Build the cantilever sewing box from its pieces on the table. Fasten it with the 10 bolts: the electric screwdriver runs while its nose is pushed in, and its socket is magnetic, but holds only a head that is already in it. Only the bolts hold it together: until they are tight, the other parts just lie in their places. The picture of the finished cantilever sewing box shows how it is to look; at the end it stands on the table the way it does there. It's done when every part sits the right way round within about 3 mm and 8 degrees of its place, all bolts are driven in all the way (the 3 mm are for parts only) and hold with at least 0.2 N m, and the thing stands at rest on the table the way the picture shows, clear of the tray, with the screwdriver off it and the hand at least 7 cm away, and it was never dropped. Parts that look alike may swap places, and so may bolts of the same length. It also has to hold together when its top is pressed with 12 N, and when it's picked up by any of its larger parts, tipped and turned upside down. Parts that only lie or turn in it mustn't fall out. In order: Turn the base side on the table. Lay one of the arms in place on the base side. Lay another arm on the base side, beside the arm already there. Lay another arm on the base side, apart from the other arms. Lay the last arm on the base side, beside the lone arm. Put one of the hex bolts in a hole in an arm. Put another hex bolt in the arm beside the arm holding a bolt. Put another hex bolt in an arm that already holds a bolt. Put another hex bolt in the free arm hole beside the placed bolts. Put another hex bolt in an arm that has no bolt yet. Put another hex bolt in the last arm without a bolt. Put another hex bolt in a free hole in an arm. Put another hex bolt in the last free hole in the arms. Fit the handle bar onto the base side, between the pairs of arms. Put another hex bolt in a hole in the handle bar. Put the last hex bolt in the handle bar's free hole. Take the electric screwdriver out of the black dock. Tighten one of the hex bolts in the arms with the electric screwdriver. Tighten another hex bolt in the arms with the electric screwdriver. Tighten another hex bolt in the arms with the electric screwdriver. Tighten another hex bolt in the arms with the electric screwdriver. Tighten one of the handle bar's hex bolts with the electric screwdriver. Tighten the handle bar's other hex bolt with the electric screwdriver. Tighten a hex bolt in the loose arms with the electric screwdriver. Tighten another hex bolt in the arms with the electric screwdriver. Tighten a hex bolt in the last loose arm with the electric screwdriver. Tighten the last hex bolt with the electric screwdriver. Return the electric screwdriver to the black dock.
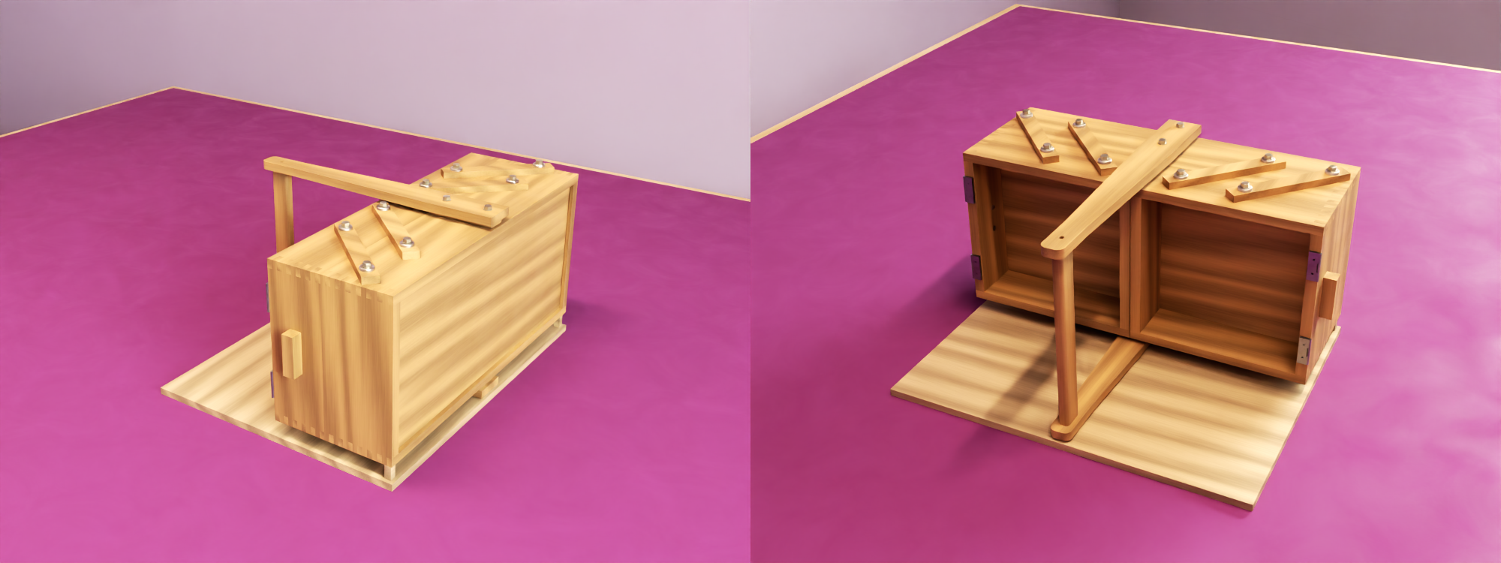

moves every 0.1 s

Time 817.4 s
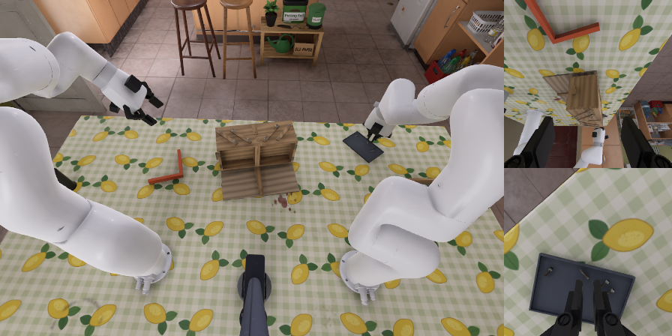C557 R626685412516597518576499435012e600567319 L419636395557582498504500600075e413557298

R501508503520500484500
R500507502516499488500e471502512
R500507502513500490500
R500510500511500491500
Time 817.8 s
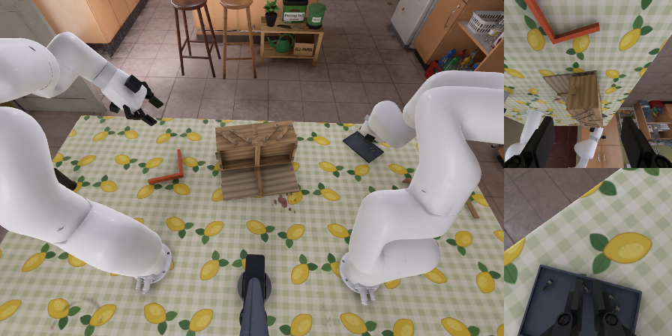C557 R626689413532586539576501435012e588568324 L419636395557582498504500600075e413557298

R500508499509500492500
R501503501508500492500
R500500506506499494500
R503502505504500496500
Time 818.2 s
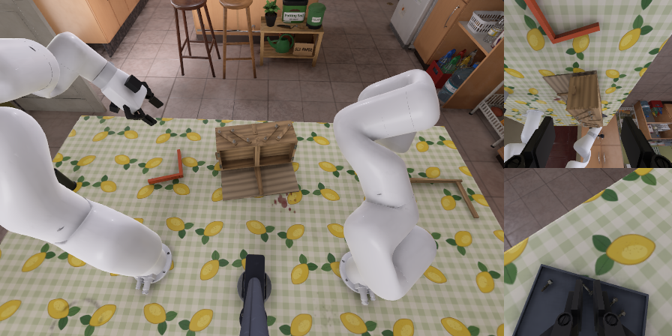C557 R625691413538580546577501436012e559583335 L419636395557582498504500600075e413557298

R505504502
R499506500 L500500500
R502502500
R501502500
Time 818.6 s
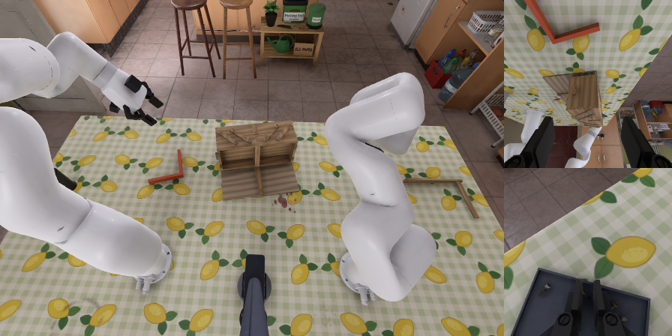C557 R626692414540579547576500435012e556587336 L419636395557582498504500600075e413557298

L500500500
R501503500499500500488
hold
hold
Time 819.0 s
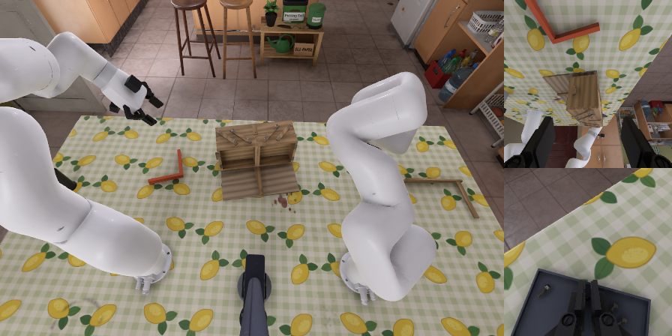C557 R626692414540579547576500436007e556586336 L419636395557582498504500600075e413557298

hold
R500500499
hold
hold
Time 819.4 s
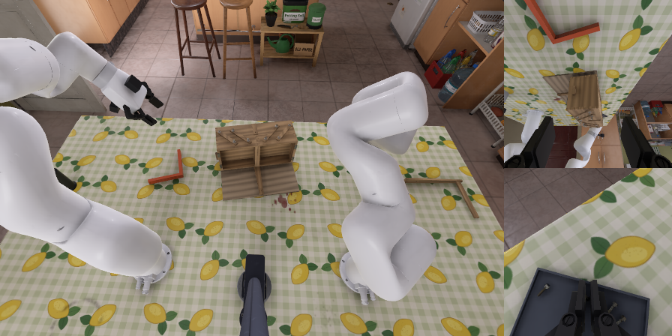C557 R626692414540579547576500435006e557586336 L419636395557582498504500600075e413557298

R500503501
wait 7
R500502500
R500501500
R499498500
R496495501
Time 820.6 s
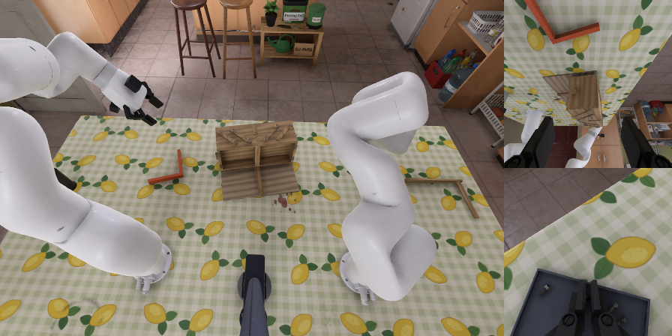C557 R626692414540579547576500435006e557585336 L419636395557582498504500600075e413557298

R494494502
R493498502
R495502501
R496503500
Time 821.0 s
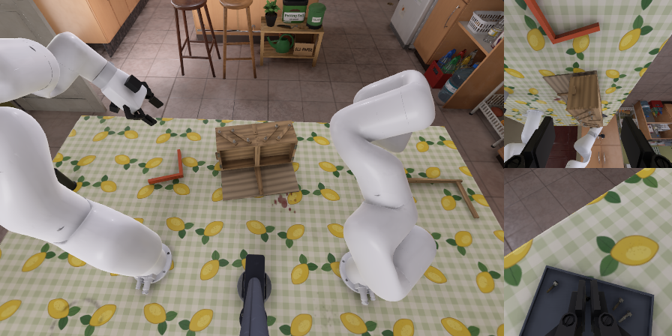C557 R624691414540579547576500436006e557583334 L419636395557582498504500600075e413557298

hold
R500502500
R501502500
R500502500500500500514
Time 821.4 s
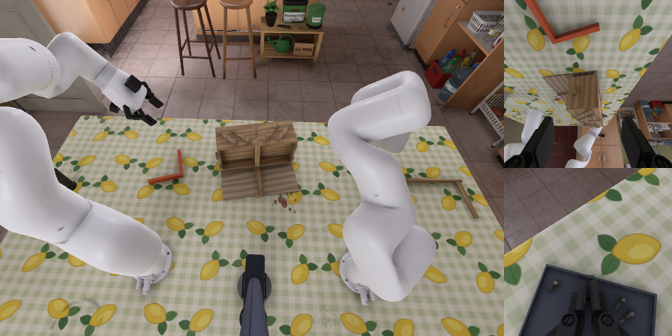C557 R623692414540579547576500435006e556584335 L419636395557582498504500600075e413557298

R499500500500500500505
hold
hold
hold
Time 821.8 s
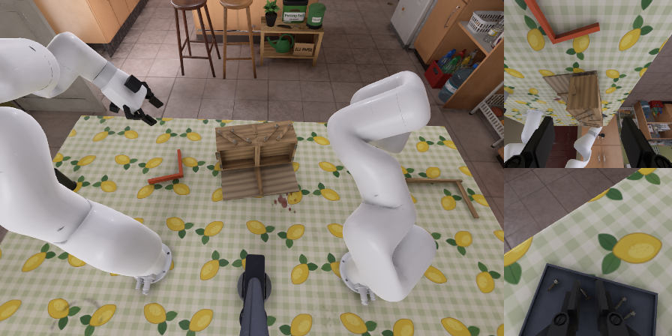C557 R623692414540579547576500435013e556584335 L419636395557582498504500600075e413557298

hold
hold
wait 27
R500499501
R500497501501501501500
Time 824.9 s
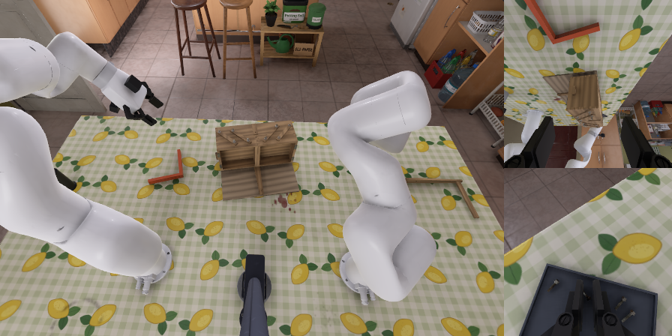C557 R623692415540579547576500435011e556584335 L419636395557582498504500600075e413557298

R500494501502505504500
R501493499502511508500
R501492500503519514500
R499492501505526519500
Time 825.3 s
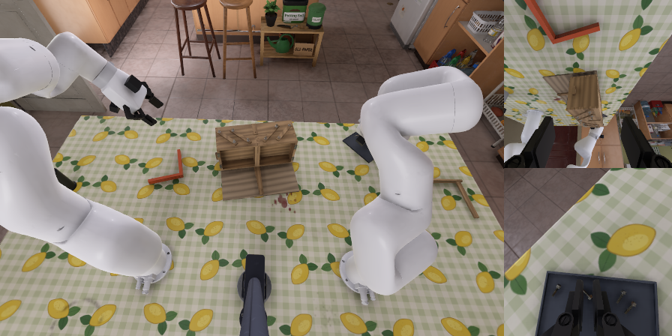C557 R623689414537583542561513422011e569575330 L419636395557582498504500600075e413557298

R499491501506530521500
R498494499505533523500
R500496498504535522500
R498497499503537521500
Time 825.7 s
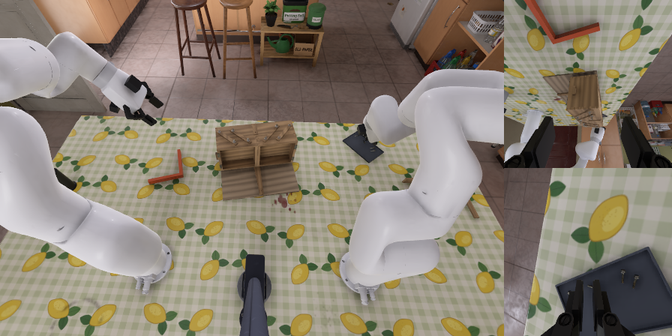C557 R623687415528590533510531406011e586568323 L419636395557582498504500600075e413557298

R498497500502537520500
R500498499501538519500
R500497500500538517500
R498497500499539516500
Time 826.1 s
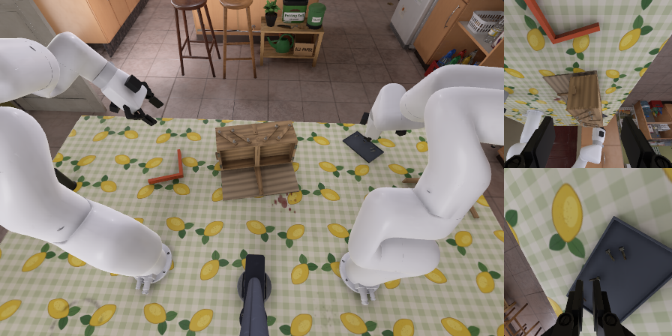C557 R623686414519596522458529414011e590567322 L419636395557582498504500600075e413557298

R499497500498540515500
R500497500497540514500
R500497500496540512500
R500496500495539511500
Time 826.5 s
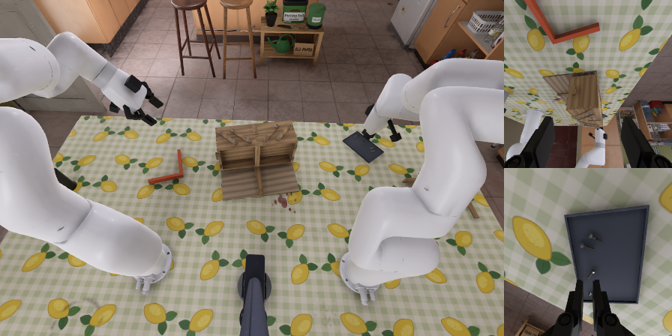C557 R622684414509599510413513453011e589569324 L419636395557582498504500600075e413557298

R500496500494535509500
R502496499494530507500
R499499499495520504500
R500499500498511502500
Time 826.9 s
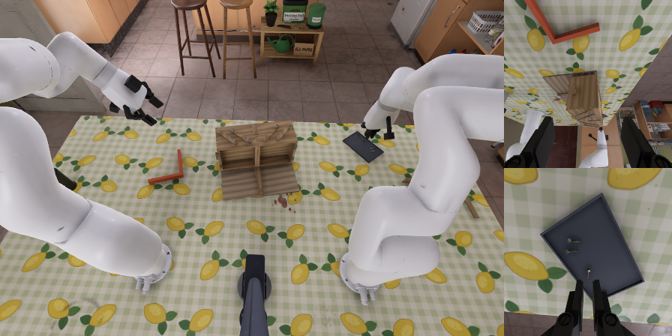C557 R622683414501600500400501495011e589571327 L419636395557582498504500600075e413557298

R500501500499505501500
hold
hold
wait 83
R500501499
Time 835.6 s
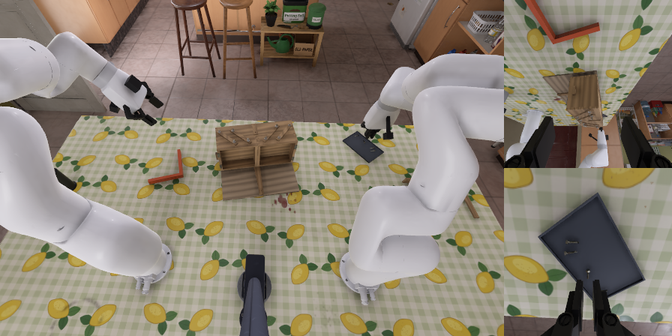C557 R622683414500600500400500498011e589571327 L419636395557582498504500600075e413557298

R500504498
R500509497500501500500
R500513495e504502502
R500515494500502500500
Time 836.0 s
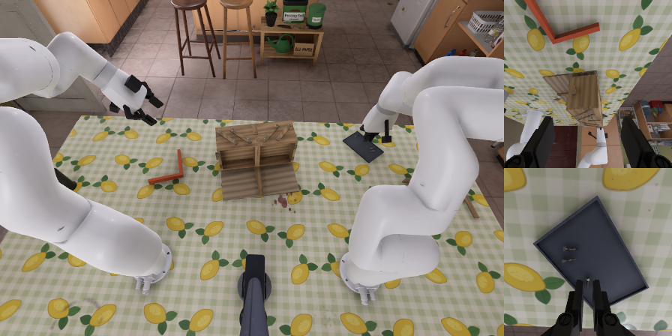C557 R622687412500600500400500499011e590571328 L419636395557582498504500600075e413557298

R501513496
R500510498
R501509498
R501507499
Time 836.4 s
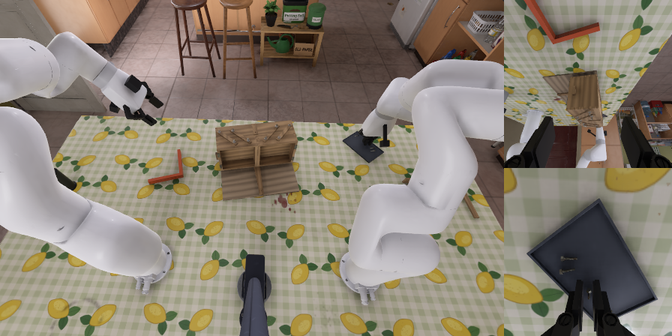C557 R623691412500600500400500500011e590572329 L419636395557582498504500600075e413557298

R499507500
R499505500
R500503500
R500502500
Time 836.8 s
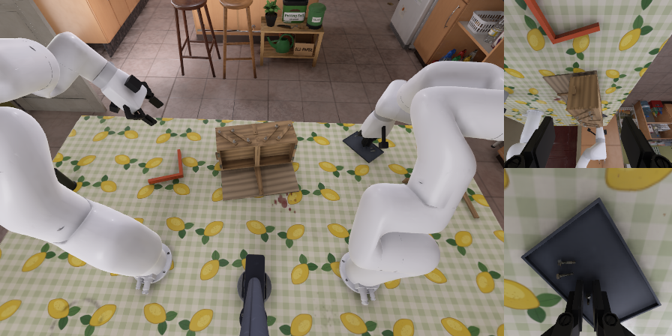C557 R622693412500600500400500500011e590573330 L419636395557582498504500600075e413557298

R500502500
hold
R500501500500500500494
R500501500500500500495
R500501500500500500495
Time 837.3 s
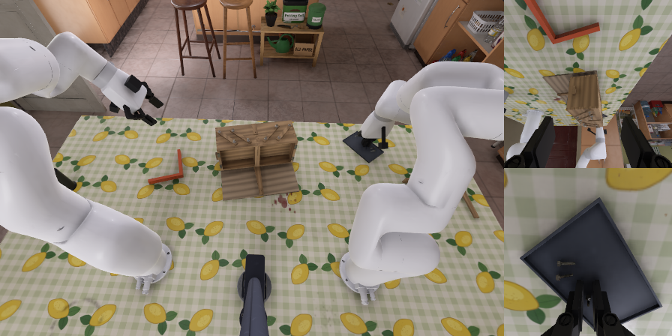C557 R622694412500600500400500500011e590573330 L419636395557582498504500600075e413557298

R500501500500500500490
hold
hold
hold
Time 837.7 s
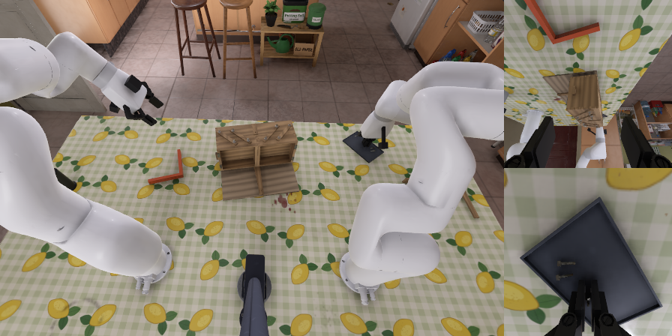C557 R622694412500600500400500500006e590573330 L419636395557582498504500600075e413557298

hold
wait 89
R499499499
R499497499
R497491500500497501500
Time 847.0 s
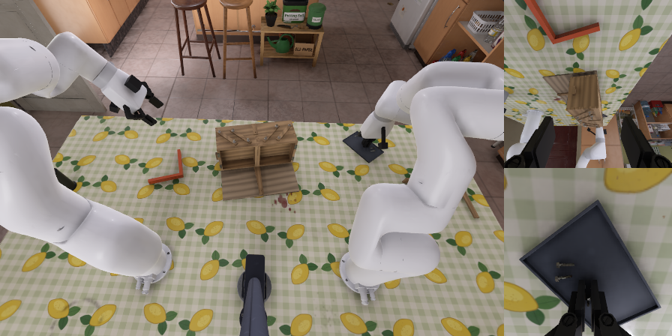C557 R622694411500600500400500500006e590573330 L419636395557582498504500600075e413557298

R494482500500492502500
R489475499501484505500
R482472498501473508500
R477473495502465511500
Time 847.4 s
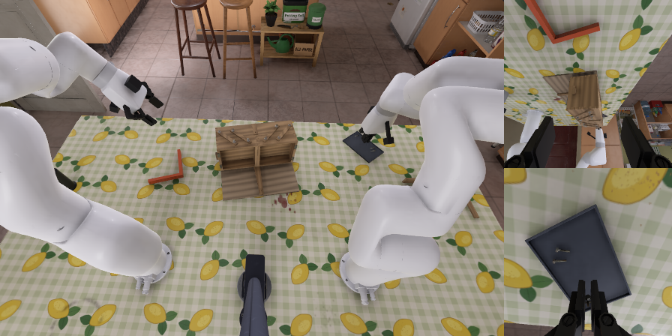C557 R618684411494600500403494477006e591569325 L419636395557582498504500600075e413557298

R473474494504460512500
R473476493507458513500
R471479493509458514500
R471480492510458513500
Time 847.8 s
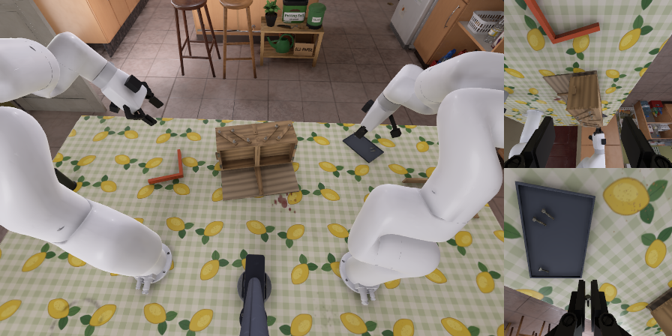C557 R606674408476597500435484426006e593565318 L419636395557582498504500600075e413557298

R470480493512459513500
R469480493514459514500
R471480493516461514500
R471479493518461513500
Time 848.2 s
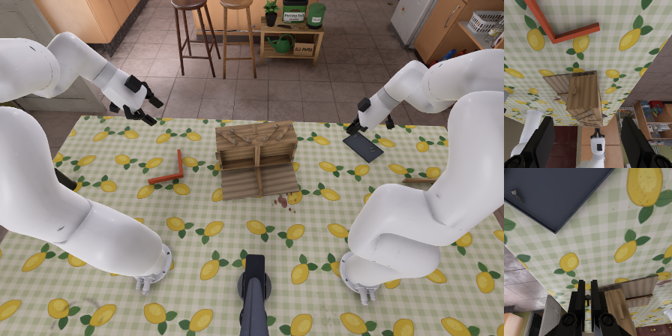C557 R594666405459591500490495401006e593563313 L419636395557582498504500600075e413557298

R472479492520462513500
R471479492522462513500
R472479492523464514500
R470479493524465514500
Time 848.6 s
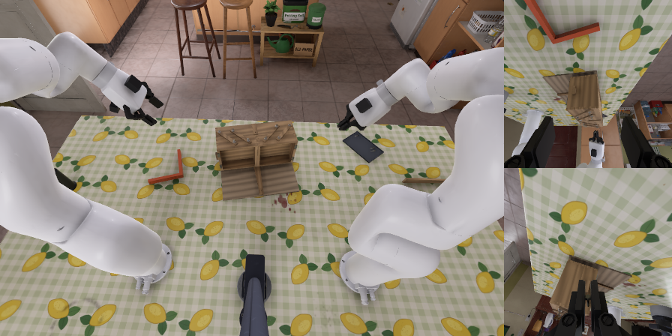C557 R582657402443582500540528413006e592561308 L419636395557582498504500600075e413557298

R472480493526466514500
R470480494529467514500
R471482493529469513500
R470483492531470513500
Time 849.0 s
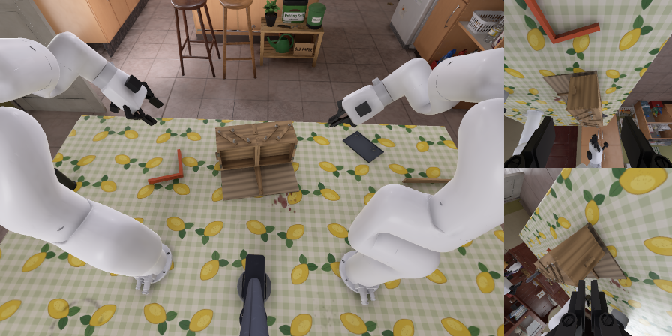C557 R570649399428570500563564457006e591560305 L419636395557582498504500600075e413557298

R469485491533471513500
R470489491533474514500
R468489492535475514500
R465490491536476514500
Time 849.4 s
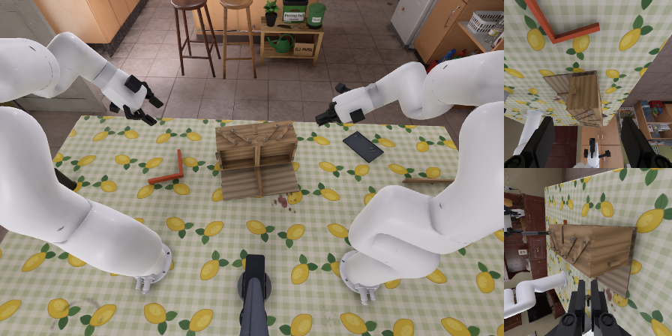C557 R558644396418557499557582511006e590559303 L419636395557582498504500600075e413557298

R465491492537478513500
R465494491539480513500
R466497490539482513500
R466500489540484514500
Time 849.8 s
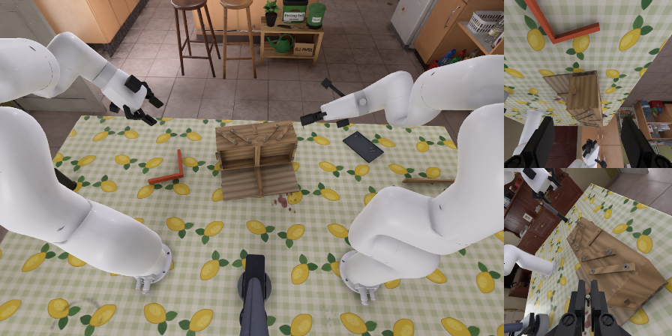C557 R544641392409541499530568567006e588559303 L419636395557582498504500600075e413557298

R467504491540486513500
R470509493539488513500
R474514494535490511500
R481517495528493509500
